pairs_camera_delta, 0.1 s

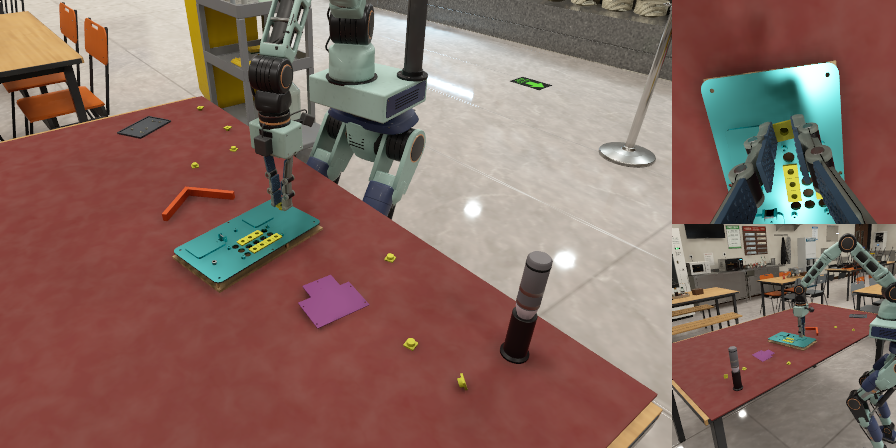R -122 -57 1139, 1 82 57, 82 32 -48, 19. Base. Camera 671, -1 -83 -56

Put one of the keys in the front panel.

position x=-37 y=+20 z=-30 rotation rx=-0.5 ry=+2.5 rz=+1.7 grip=-6
